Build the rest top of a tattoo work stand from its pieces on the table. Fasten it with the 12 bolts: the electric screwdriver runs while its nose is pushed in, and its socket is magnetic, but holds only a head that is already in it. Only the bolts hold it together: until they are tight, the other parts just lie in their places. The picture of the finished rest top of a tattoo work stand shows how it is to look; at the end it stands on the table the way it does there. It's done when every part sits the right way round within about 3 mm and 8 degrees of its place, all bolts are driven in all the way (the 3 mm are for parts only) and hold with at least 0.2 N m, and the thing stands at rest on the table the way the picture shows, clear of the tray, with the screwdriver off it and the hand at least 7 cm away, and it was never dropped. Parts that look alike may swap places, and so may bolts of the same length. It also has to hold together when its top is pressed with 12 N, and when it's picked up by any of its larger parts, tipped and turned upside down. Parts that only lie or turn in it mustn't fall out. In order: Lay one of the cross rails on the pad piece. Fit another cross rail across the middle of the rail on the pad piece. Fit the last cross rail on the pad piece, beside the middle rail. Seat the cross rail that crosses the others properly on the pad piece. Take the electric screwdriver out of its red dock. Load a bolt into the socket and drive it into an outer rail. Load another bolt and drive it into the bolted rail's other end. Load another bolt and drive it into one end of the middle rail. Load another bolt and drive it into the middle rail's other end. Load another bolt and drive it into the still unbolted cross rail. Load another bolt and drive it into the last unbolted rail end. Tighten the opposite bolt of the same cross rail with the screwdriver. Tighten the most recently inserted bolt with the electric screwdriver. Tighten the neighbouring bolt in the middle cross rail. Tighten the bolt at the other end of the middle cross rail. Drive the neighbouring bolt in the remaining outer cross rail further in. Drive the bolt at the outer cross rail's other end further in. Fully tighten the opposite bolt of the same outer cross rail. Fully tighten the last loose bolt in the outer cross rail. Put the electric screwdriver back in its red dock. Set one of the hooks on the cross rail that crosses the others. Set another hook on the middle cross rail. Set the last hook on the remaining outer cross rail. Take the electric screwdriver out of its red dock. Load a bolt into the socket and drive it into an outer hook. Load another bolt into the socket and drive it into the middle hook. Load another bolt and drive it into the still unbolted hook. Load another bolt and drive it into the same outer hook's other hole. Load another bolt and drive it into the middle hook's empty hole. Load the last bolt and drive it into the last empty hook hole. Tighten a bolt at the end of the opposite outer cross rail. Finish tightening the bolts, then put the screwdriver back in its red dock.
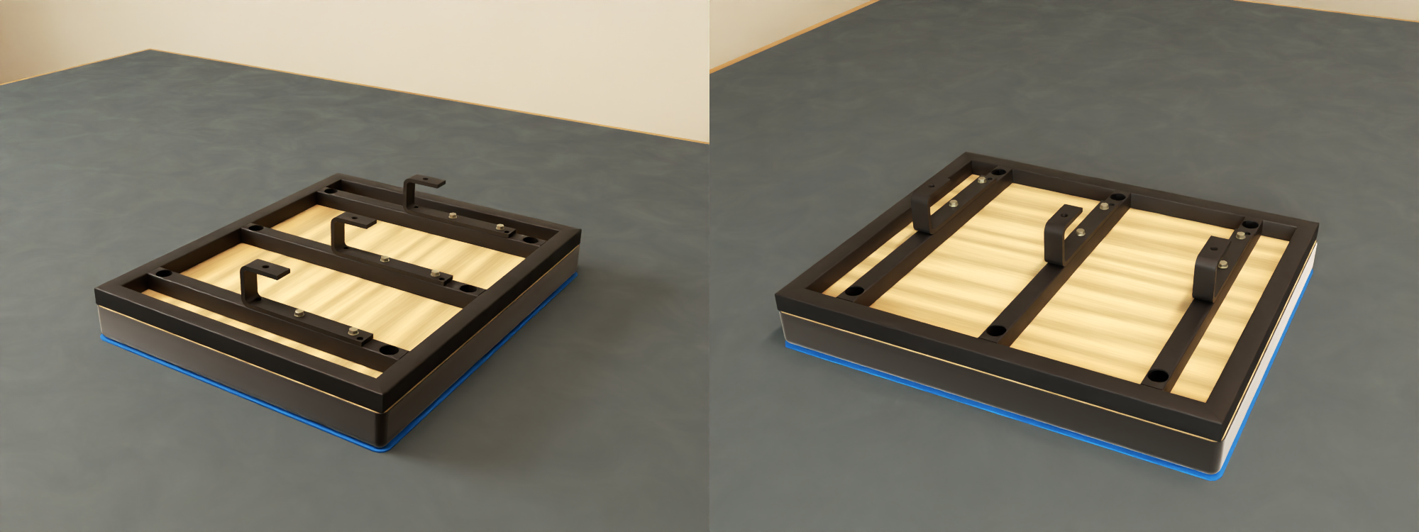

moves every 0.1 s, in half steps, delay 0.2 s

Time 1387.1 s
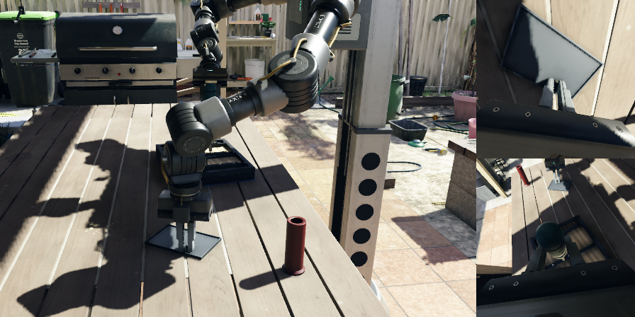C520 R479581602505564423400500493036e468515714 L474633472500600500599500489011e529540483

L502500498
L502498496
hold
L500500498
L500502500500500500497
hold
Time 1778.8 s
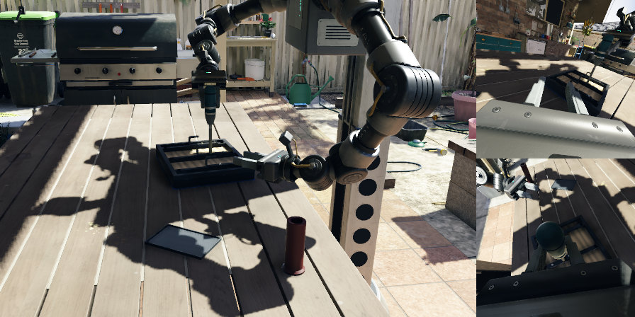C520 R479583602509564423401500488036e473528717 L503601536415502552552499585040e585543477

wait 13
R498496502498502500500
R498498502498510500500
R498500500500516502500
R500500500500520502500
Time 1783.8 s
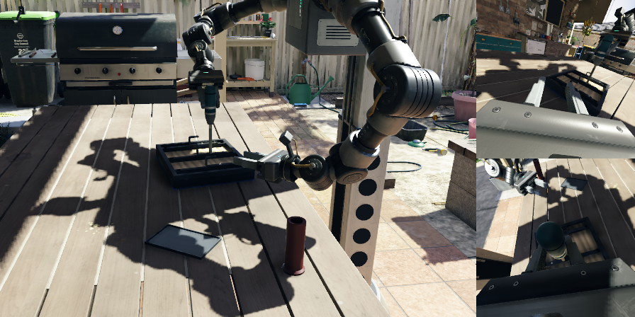C520 R480583602519563425403500475036e471527715 L503601536415502552552499585040e585543477

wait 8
R498500500500508502500
R498500500500514502500
R498500500500520500500
R496500500500520500500
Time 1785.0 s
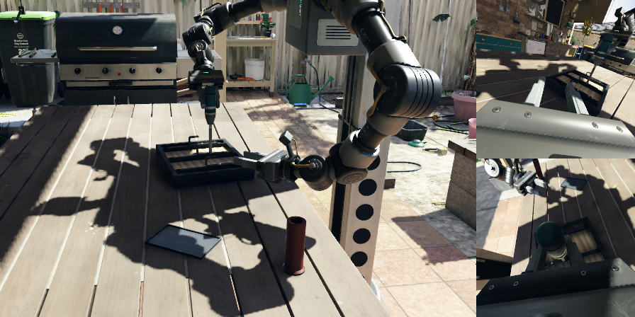C520 R480583602518563425403500476036e472527715 L503601536415502552552499585040e585543477

R498500500500520500500
R498500500500520502500
R498500500500520502500e507508505
R496500500500520500500
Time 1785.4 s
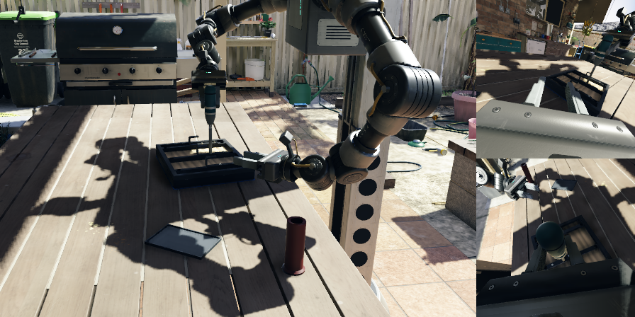C520 R479583602507563423400500491036e474530717 L503601536415502552552499585040e585543477

hold
hold
hold
R500500500500502502500
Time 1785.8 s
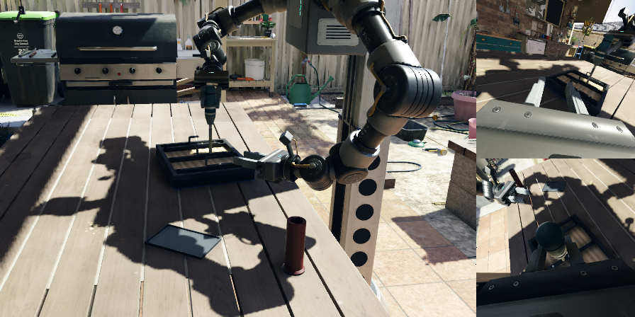C520 R479583602499563423400500502036e475531718 L503601536415502552552499585040e585543477

hold
hold
hold
hold
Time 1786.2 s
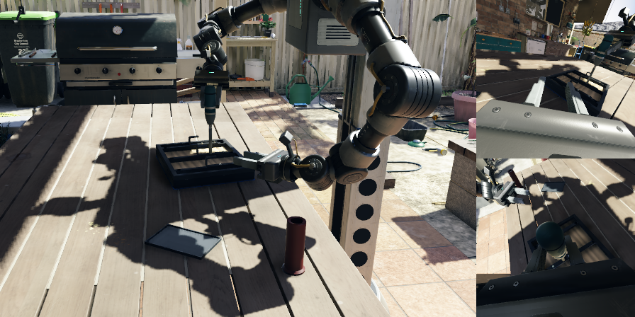C520 R479583602498563423400500503036e475531718 L503601536415502552552499585040e585543477

hold
hold
hold
hold
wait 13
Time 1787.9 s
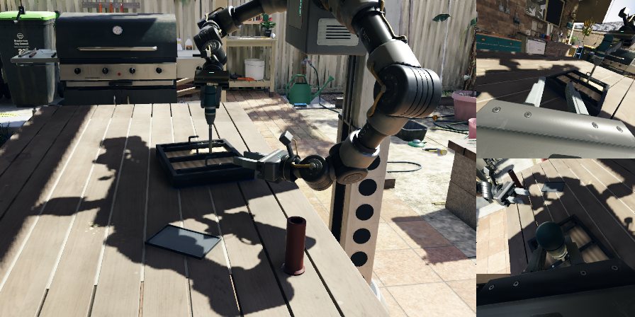C520 R479583602498563423400500503036e475531718 L503601536415502552552499585040e585543477

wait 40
R500502500
R500510500
hold
R498502500500502500500
R498496500
R498498500500506500500
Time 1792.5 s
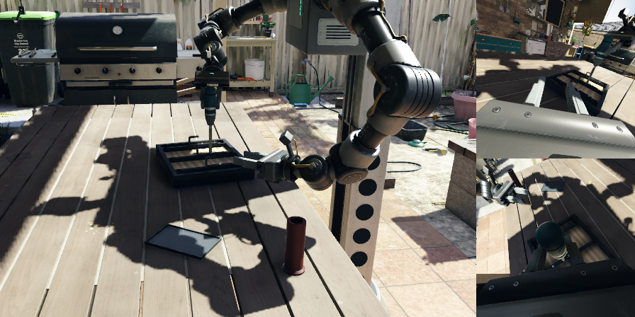C520 R479583602498563423400500502036e475532718 L503601536415502552552500585040e585543477

R500502500500498500500
hold
hold
hold
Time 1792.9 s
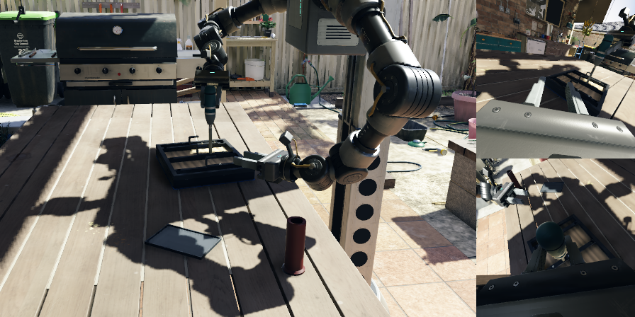C520 R479583602498563423400500503036e475531718 L503601536415502552552499585040e585543477

hold
hold
R500500500500500502500
R500500498
hold
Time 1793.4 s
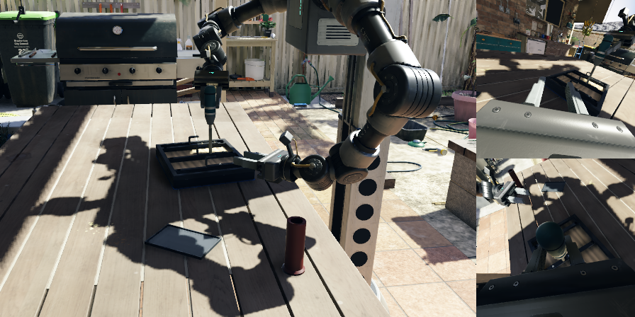C520 R479583602499563423400500502036e475531718 L503601536415502552552499585040e585543477

hold
hold
hold
hold
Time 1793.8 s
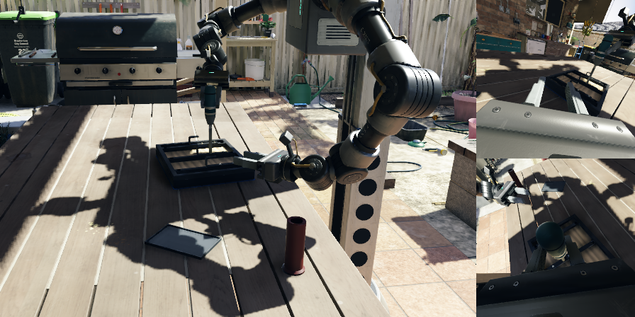C520 R479583602498564423400500502036e475531718 L503601536415502552552499585040e585543477

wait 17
R498498500
hold
hold
hold
hold
hold
hold
hold
hold
R500498500
hold
hold
hold
hold
hold
hold
hold
hold
hold
hold
hold
hold
hold
hold
R500500500
hold
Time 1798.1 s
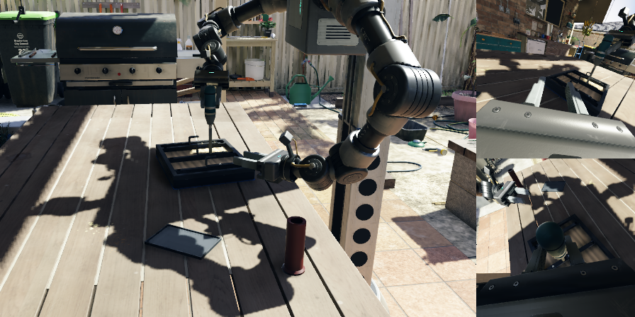C520 R479583602498564423400500502036e475531718 L503601536415502552552499585040e585543477

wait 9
R498502500
R498506500
R500512500500502502500
R500506498
R498498498500502502500
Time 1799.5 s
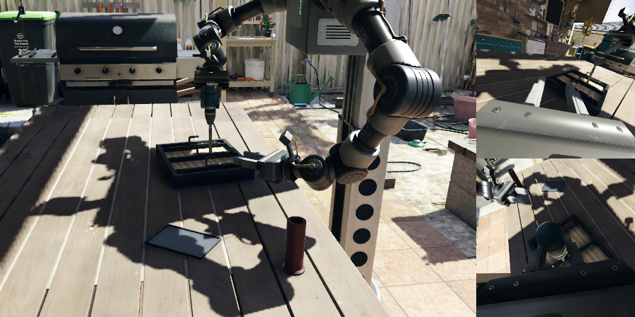C520 R479583602499563423400500502036e475532718 L503601536415502552552499585040e585543477

R498500500500500500500
hold
hold
hold
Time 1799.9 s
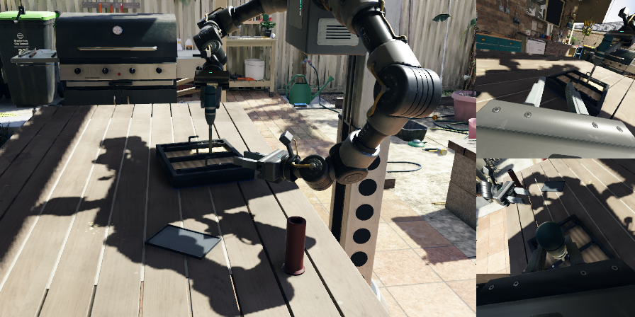C520 R479583602498564423400500502036e475531718 L503601536415502552552499585040e585543477

hold
hold
R500502500
R500500500500502500500
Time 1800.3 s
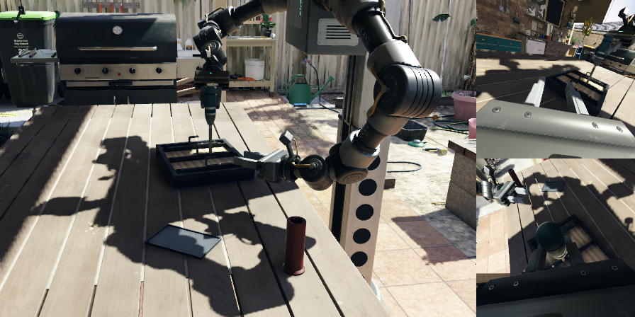C520 R479583602498563423400500502036e475531718 L503601536415502552552499585040e585543477

R498500500
hold
hold
hold
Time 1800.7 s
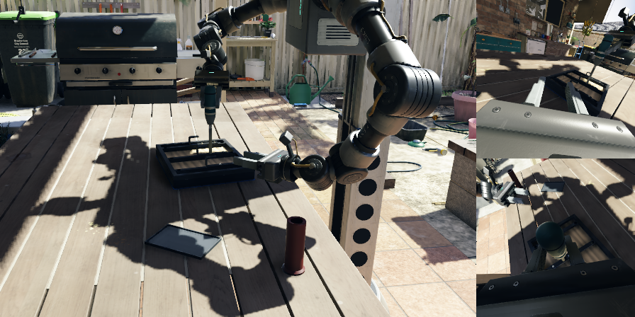C520 R479583602498563423400500503036e475531718 L503601536415502552552499585040e585543477

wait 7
R500500500
hold
hold
hold
hold
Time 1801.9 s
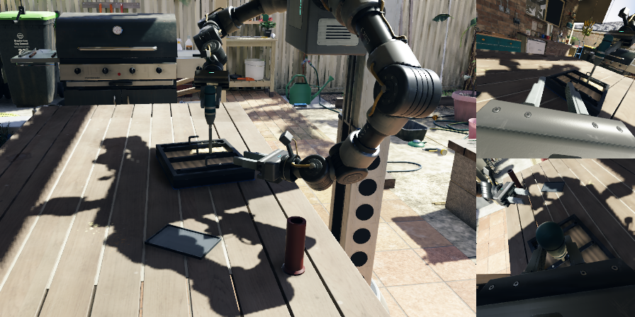C520 R479583602498563423400500503036e475531718 L503601536415502552552499585040e585543477

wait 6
R500502500
R500508500
R500506500500502500500
R500498500
R500494500500504500500
R500502500500500500500
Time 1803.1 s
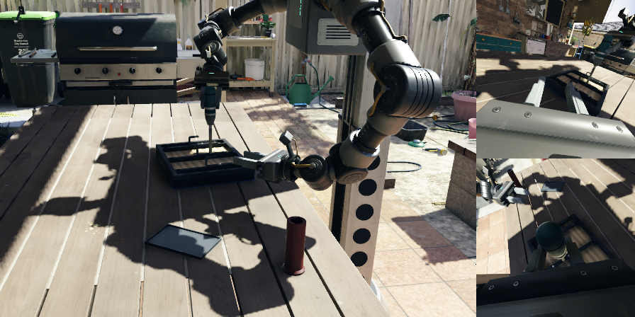C520 R479583602498563423400500503036e475532718 L503601536415502552552499585040e585543477

hold
hold
hold
hold
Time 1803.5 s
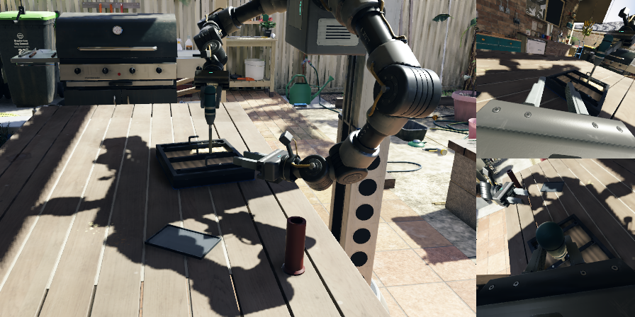C520 R479583602498563423400500503036e475532718 L503601536415502552552499585040e585543477

hold
R500500500500498500500
R500498502500496500500
hold
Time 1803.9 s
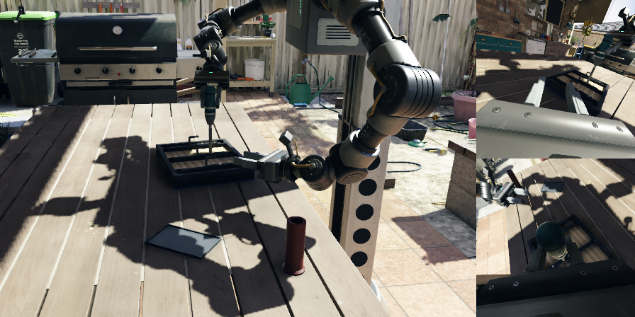C520 R479583602498563423400500503036e475532718 L503601536415502552552499585040e585543477

R500498500
hold
hold
hold
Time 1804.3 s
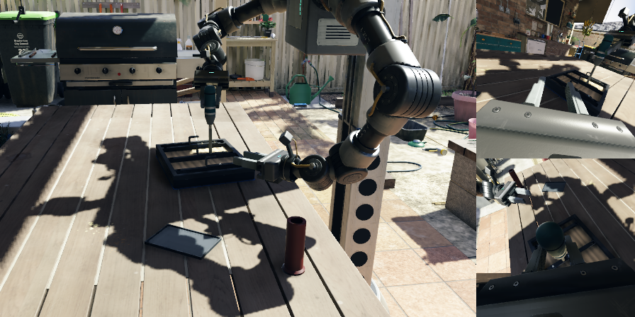C520 R479583602499563423400500502036e475531718 L503601536415502552552499585040e585543477

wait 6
R500500502
hold
hold
hold
hold
hold
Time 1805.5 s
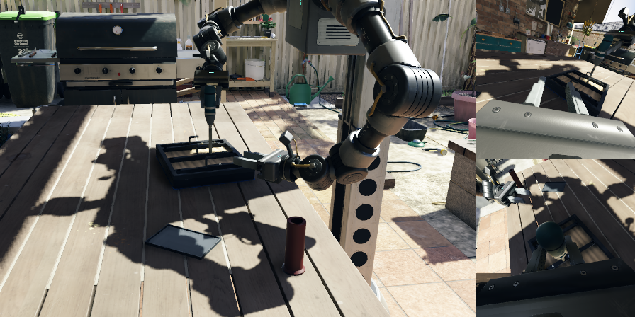C520 R479583602499563423400500502036e475531718 L503601536415502552552499585040e585543477

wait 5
R500506500
R500510502
R500506502502502500500
R500498502
R500500500500500500500
hold
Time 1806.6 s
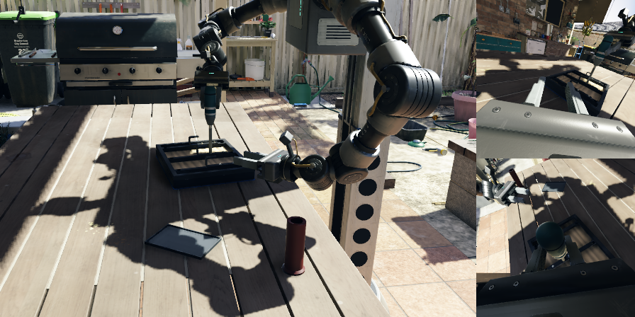C520 R479583602499563422400500502036e475532718 L503601536415502552552499585040e585543477

hold
hold
R500502500
hold
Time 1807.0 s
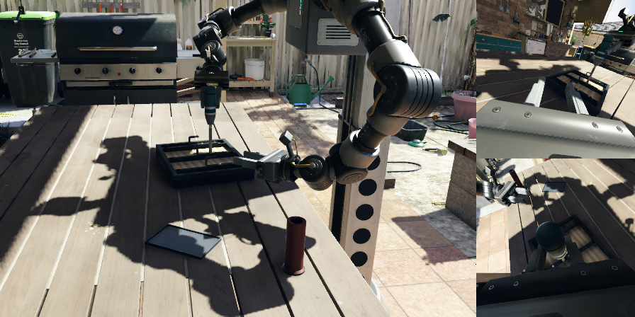C520 R479583602499563422400500501036e475532718 L503601536415502552552499585040e585543477

hold
R500500500
R500498498
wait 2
R500500500500500500500
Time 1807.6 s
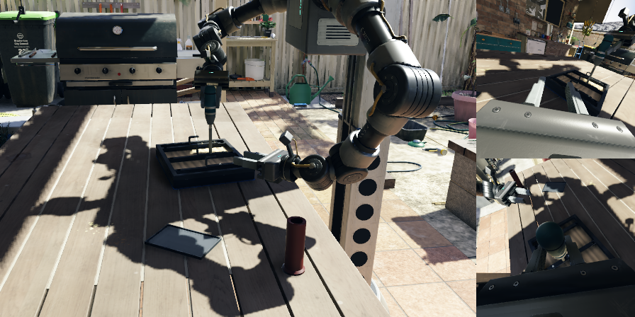C520 R479583602499563422400500501036e475532718 L503601536415502552552499585040e585543477

hold
hold
hold
hold
